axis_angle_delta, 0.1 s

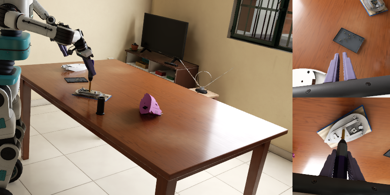R 506 -20 151, 41 21 -89, -44 90 0, 29. L 348 400 156, 45 -33 -83, -60 -80 0, 11. Base. Camera 335 -2084 726, 24 92 -32, 97 -21 12

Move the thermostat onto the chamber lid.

right position: 0.1 -0.1 -0.5; rotation: -0.35 0.79 -0.50 0.1; gripper: 1.9
left position: 0.1 0.0 0.0
base: 0.0 0.0 0.0
